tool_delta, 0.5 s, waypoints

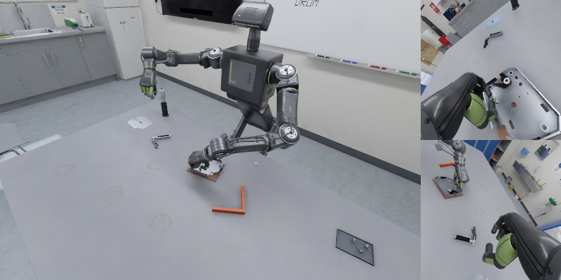R -292 470 940, 0 100 0, -2 0 -100, 14, tips 17 27 106, 17 67 107, 6 43 74, -10 40 66, -21 39 59. L -40 686 636, 1 100 4, 90 0 -44, 3, tips 18 -33 106, 18 -58 109, 7 -45 63, -10 -43 56, -22 -42 51. Base. Camera 714, 1 63 78, 100 -2 0

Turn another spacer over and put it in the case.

R500500500500500500501t500500500i500500500m500500500r500500500l499500499 L500500502500500500497t500494497i502508496m500500500r500500500l500500500 B500500500
